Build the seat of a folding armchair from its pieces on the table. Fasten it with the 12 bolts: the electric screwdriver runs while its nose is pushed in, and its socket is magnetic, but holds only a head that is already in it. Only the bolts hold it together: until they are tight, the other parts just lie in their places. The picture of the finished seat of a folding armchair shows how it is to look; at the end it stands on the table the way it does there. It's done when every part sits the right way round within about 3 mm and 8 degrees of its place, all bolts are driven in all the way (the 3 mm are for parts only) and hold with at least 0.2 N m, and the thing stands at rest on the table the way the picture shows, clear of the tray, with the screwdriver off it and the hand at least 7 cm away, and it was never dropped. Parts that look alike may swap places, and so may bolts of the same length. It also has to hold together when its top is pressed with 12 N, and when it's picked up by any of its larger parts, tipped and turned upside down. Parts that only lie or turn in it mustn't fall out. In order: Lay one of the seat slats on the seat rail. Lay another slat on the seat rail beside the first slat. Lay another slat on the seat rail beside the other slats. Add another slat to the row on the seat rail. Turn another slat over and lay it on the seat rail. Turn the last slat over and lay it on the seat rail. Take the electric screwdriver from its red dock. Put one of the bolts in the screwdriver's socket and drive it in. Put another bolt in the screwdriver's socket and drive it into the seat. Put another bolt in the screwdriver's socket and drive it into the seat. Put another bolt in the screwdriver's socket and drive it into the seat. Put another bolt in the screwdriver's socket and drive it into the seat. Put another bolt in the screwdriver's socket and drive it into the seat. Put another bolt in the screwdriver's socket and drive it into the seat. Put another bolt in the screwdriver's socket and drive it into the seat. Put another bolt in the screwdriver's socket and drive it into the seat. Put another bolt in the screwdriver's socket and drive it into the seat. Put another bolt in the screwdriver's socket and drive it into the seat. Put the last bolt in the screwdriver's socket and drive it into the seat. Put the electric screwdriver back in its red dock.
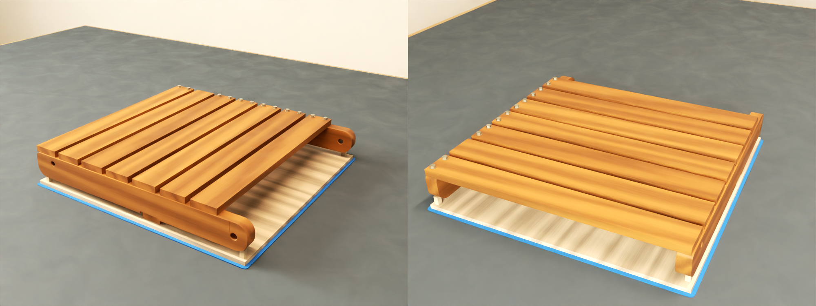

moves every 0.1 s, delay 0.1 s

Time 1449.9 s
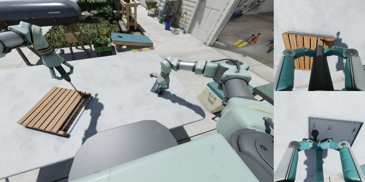C551 R548639371500600500579500561000t500492632i507504632m493504632e599562326 L386595360501600499590499543028t500522632i516489633m479490632e392529290 E485550

Lm518512487
hold
hold
hold
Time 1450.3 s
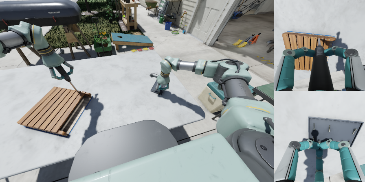C551 R548639371500600500579500561000t500492632i507504632m493504632e599562326 L386595360501600499590499543028t500522632i516489633m479490632e392529290 E485550

hold
hold
hold
hold
